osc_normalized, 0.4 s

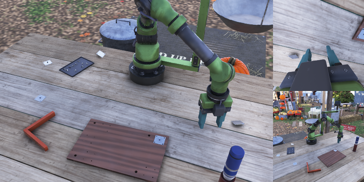R 274 332 821, 0 0 -100, 45 -89 0, 54. Camera 966 331 1502, -72 -29 -64, -36 93 -1

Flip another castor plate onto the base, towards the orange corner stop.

[-0.281, 0.441, 0.032, 0.006, 0.006, -0.015, -0.14]
